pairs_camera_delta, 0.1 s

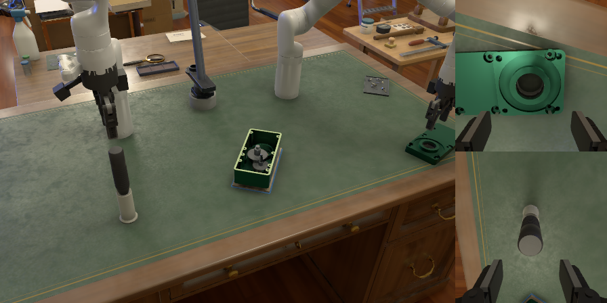R -267 -64 960, 0 80 60, -40 -55 73, 54. L 643 -95 1304, 0 80 60, -77 38 -51, 74. Camera 829, 0 -80 -60

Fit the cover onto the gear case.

R: position x=+0 y=+0 z=+0 | L: position x=+0 y=+15 z=+12 rotation rx=+0.0 ry=-0.7 rz=-0.5 grip=-5
